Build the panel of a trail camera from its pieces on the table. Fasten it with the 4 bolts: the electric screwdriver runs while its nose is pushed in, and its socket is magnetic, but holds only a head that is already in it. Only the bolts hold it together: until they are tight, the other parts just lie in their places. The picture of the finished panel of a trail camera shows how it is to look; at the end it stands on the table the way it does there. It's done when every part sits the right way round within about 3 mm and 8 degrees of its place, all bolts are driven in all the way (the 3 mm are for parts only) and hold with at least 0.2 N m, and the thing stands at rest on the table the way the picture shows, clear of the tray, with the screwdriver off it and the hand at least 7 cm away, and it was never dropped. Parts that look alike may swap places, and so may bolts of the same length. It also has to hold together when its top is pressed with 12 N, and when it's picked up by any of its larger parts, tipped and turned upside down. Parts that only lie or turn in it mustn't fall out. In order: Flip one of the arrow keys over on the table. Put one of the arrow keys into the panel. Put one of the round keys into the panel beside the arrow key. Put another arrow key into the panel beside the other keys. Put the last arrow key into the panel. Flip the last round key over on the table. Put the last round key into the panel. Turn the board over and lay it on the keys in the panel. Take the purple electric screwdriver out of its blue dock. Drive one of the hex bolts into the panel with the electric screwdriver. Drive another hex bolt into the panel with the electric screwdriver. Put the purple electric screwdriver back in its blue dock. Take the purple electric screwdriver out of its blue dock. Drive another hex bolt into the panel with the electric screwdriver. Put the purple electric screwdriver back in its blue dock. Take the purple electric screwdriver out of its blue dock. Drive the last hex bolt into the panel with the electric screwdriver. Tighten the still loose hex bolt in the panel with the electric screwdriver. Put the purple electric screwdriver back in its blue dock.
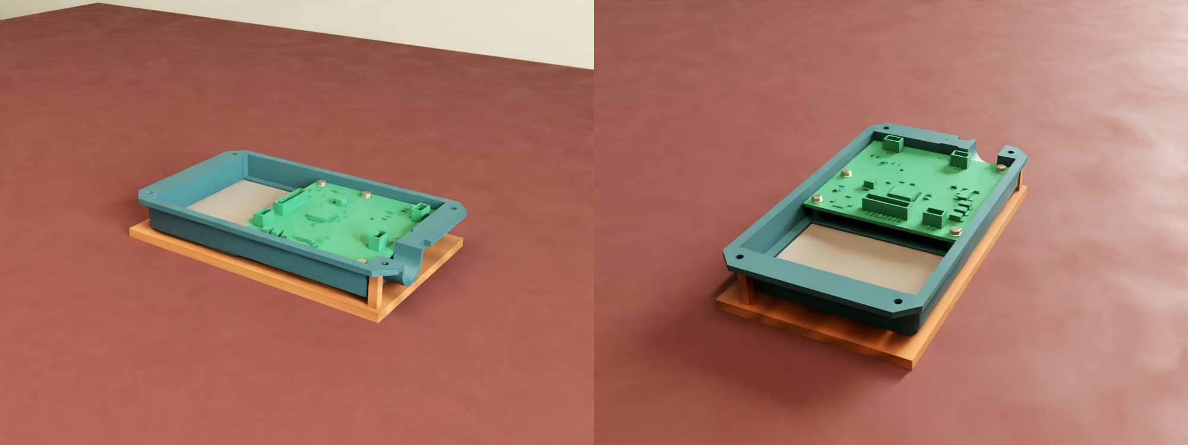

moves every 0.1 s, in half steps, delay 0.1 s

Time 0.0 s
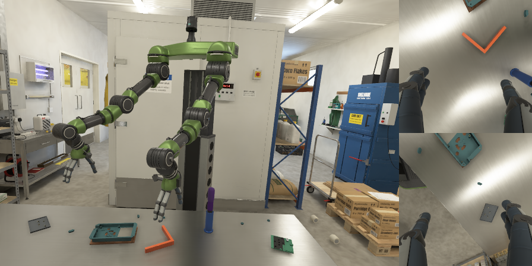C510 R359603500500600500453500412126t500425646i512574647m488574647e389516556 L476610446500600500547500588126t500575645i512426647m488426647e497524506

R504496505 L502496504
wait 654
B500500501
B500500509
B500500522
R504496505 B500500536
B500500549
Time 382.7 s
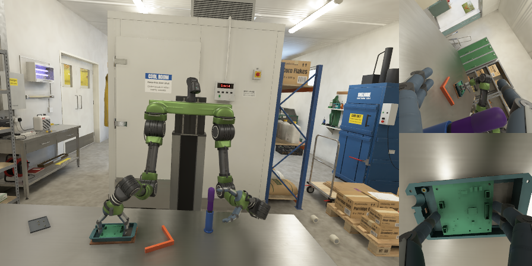C510 R407659476498600500599502515092t500446646i512554646m488554647e428641557 L533620477416500446474413542118t500568645i512433646m488433647e549645578

hold
Ri500492501
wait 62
Rt500507500i500494500m500495500
Rt500503500i500497500m500498500
Rt500499500i500501500m500501500
Rt500498500i500502500m500502500
Rt500498500i500503500m500503500
Rt500498500i500502500m500502500
Ri500502500
R500498503t500497500i500502500m500502500
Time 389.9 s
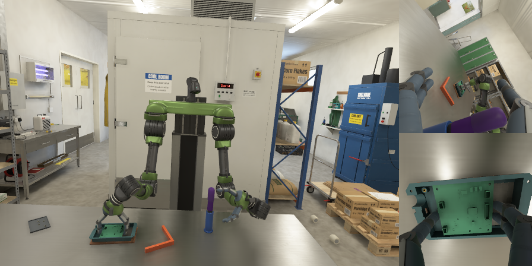C510 R406659476497600500599503515097t500443645i512557646m488557646e428641557 L533620477416500446474413542118t500568645i512433646m488433647e549645578

hold
R500498510
R499498514t500499500
R497498520
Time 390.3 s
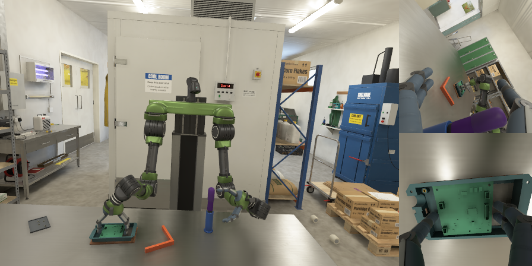C510 R407659477497600500599503516101t500440645i512559647m488559647e428641557 L533620477416500446474413542118t500568645i512433646m488433647e549645578

R498498523
R496500525
R496500525
R496498525
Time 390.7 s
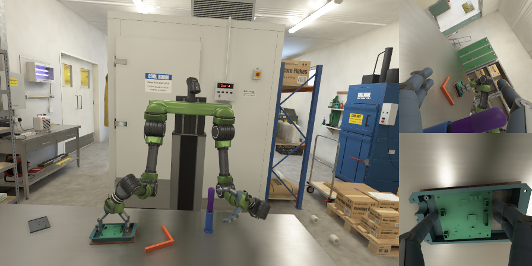C510 R406659480497600500599503516102t500440645i512559647m488559647e428642560 L533620477416500446474413542118t500568645i512433646m488433647e549645578

R496498525
R497500520500502500500
R498500516
hold
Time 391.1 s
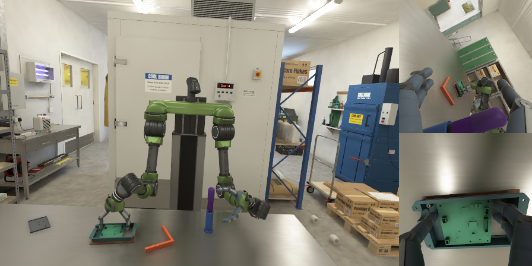C510 R406659484497600500599503515102t500440645i512559647m488559647e428643563 L533620477416500446474413542118t500568645i512433646m488433647e549645578

hold
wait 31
R499498504498500499500
R498498506
hold
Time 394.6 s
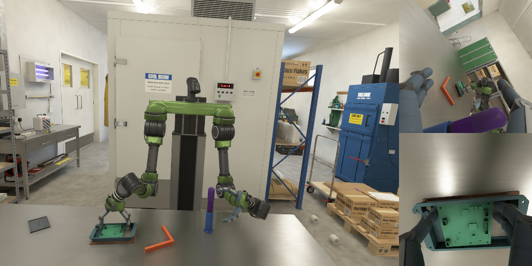C510 R406659484498600500599503515102t500440645i512559647m488559647e428643564 L533620477416500446474413542118t500568645i512433646m488433647e549645578

hold
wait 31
Rt500503500i500497500m500497500
Rt500511500i500489500m500489500
Rt500504501i500497501m500497501
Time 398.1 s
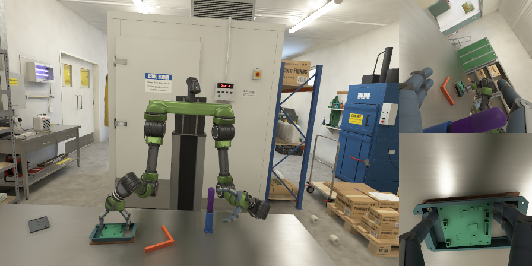C510 R405659485498600499599502515101t500440645i512558646m488558647e428643565 L533620477416500446474413542118t500568645i512433646m488433647e549645578

Rt500507501i500495501m500495501
Rt500508501i500494501m500494501
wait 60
R499498502
R499496502
R499494502499498502500
R497492500499498504500
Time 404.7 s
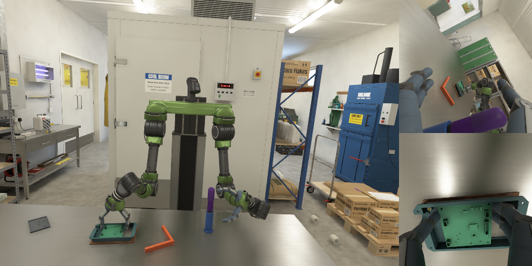C510 R405659485498600499599502515092t500445646i512555647m488555647e428643564 L533620477416500446474413542118t500568645i512433646m488433647e549645578

R496492499
R488494499500500503500
R484496498
R481498498
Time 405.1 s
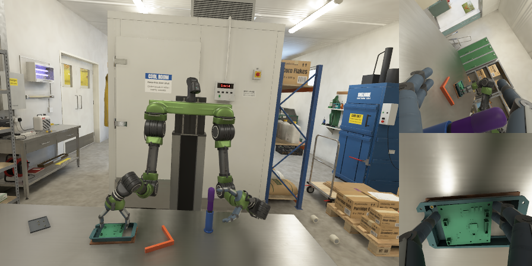C510 R405658485496600499599504516092t500445646i512555647m488555647e428643564 L533620477416500446474413542118t500568645i512433646m488433647e549645578

R481498498
R481498498
R483498500
R486500499
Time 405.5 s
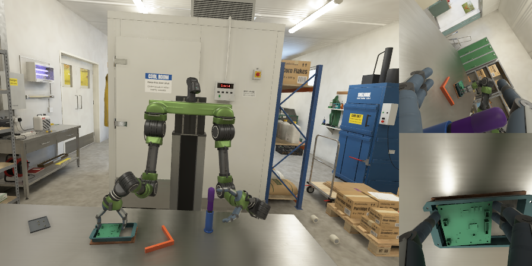C510 R402658484496600499599504515092t500445646i512555647m488555647e427643563 L533620477416500446474413542118t500568645i512433646m488433647e549645578

R490502500
hold
R496504502500500497500
hold
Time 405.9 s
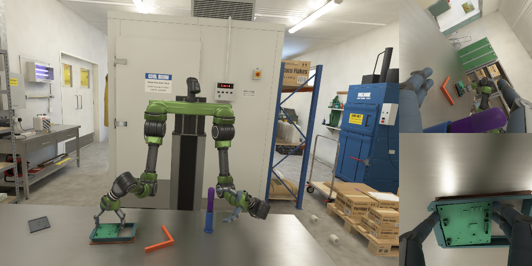C510 R400658484496600499599504515092t500445646i512555647m488555647e427643563 L533620477416500446474413542118t500568645i512433646m488433647e549645578

R498504503
R499502502
hold
R499500502
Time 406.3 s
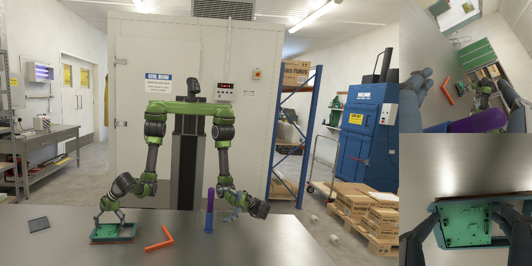C510 R399659484497600499599503515092t500445646i512555647m488555647e426643563 L533620477416500446474413542118t500568645i512433646m488433647e549645578

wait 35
R500500503501500498500
R499500504
hold
hold
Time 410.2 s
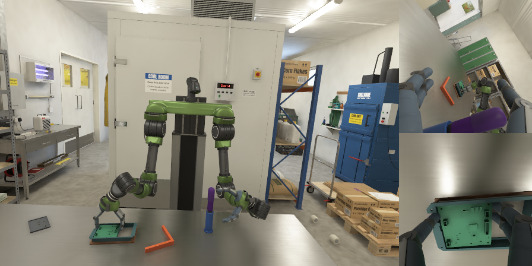C510 R399659484498600500599502515092t500445646i512555647m488555647e426643563 L533620477416500446474413542118t500568645i512433646m488433647e549645578

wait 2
R500500500
R500500497
hold
R499498502
hold
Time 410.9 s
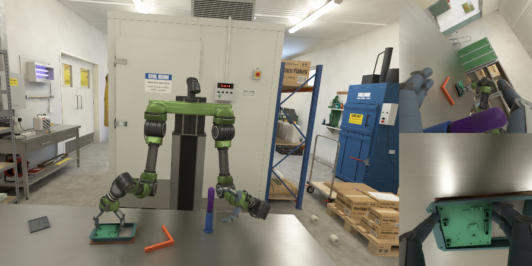C510 R399659484498600500599502515092t500445646i512555647m488555647e426643563 L533620477416500446474413542118t500568645i512433646m488433647e549645578

R499498504
R498498503
R499498502
R500498500
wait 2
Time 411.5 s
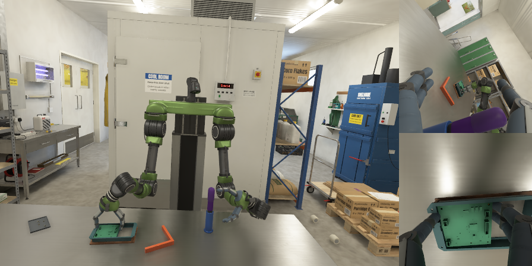C510 R399659484498600500599502515092t500445646i512555647m488555647e426643563 L533620477416500446474413542118t500568645i512433646m488433647e549645578

hold
L500500503
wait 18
Rm500494500
hold
hold
hold
hold
hold
hold
hold
hold
hold
hold
hold
hold
hold
hold
hold
hold
hold
Ri500494500
hold
R500500503t500506500i500495500m500495500
Rt500503500i500498500m500498500
Rt500499500i500500501m500501500
Rt500498500i500502500m500502500
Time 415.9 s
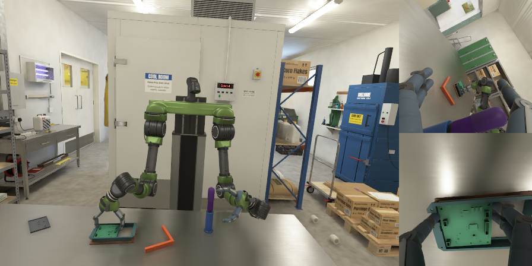C510 R399659484498600500599502515093t500445646i512555647m488555647e426643563 L533620478416500446474413542118t500568645i512433646m488433647e549645578

Rm500502500
hold
Rt500498500i500502500m500502500
R499496502t500497500i500502500m500502500
R499494502i500502500m500502500
R499488502t500498500i500502500m500502500
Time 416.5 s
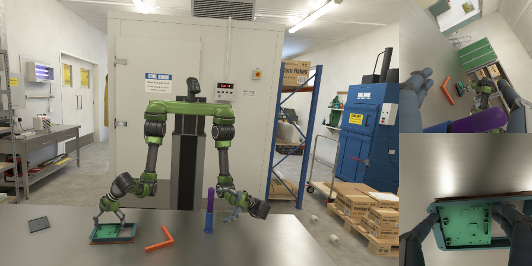C510 R399659484498600500599502515099t500442646i512558647m488558647e426643563 L533620478416500446474413542118t500568645i512433646m488433647e549645578

R500482503t500497500i500503500m500503500
R500472503
R499462502t500497500i500503500m500503500
R499458502
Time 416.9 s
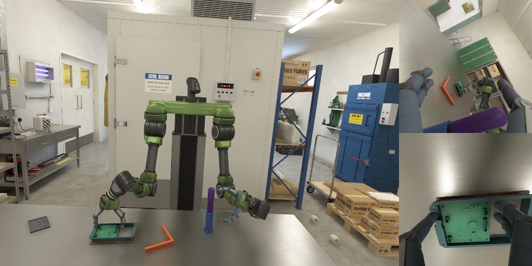C510 R399656484498600500599502515105t500438646i512560647m488561647e426642561 L533620478416500446474413542118t500568645i512433646m488433647e549645578

R499462502m500501500
R500474500
hold
hold
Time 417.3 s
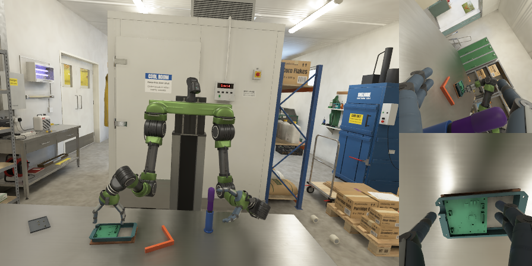C510 R399651484498600500599502515108t500437646i512562647m488562647e426642559 L533620478416500446474413542118t500568645i512433646m488433647e549645578

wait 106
L499496502
R499490502 L499490502
R499476502e500478500 L499476502e502478497
R499458502e500460500 L500460503e502458497
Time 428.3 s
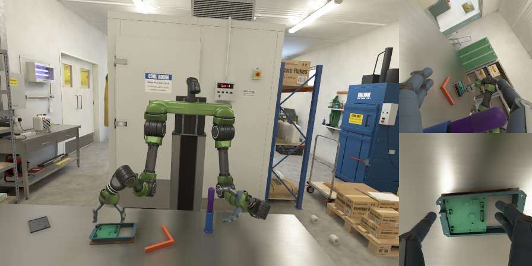C510 R399650484498600500599502515108t500437646i512562647m488562647e426641559 L533619478416500446474413542118t500568645i512433646m488433647e549645578

R500442503e500440503 L500442503e501438498
R500432503e500428503 L500430503e501426498
R500422503e500418503 L500420503e501416498
R499414502e500410503 L499414502e501408498
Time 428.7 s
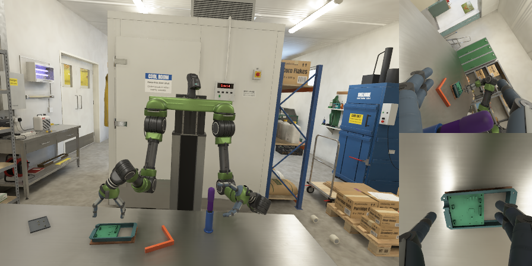C510 R399640484498600500599502515108t500437646i512562647m488562647e426631558 L533610478415500447474413542118t500568645i512433646m488433647e549636578

R499412502e501402506 L499412502e501400498
R499414502e501398508 L499416502e500396500
R500422500e502400514 L500422503e499394502
R502434501e502406517 L500434503e499398502
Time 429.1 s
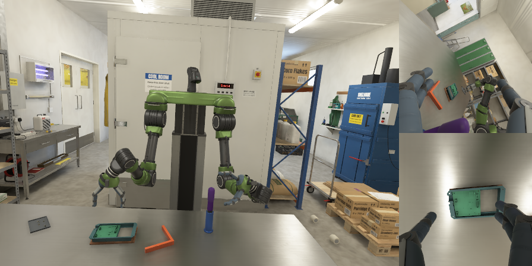C510 R399628484498600499599502515108t500437646i512562647m488562647e425623557 L533598477415500447474413542118t500568645i512433646m488433647e549628577

R500450503e503416520 L500450503e498408503
R500468503e503434522 L500468503e498426503
Re503452520 Le498446503
hold
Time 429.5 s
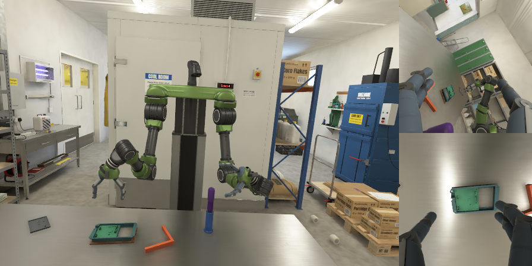C510 R399619484498600500599502515108t500437646i512562647m488562647e426613557 L533589477415500447474413542118t500568645i512433646m488433647e549618577

hold
L499498502
hold
hold
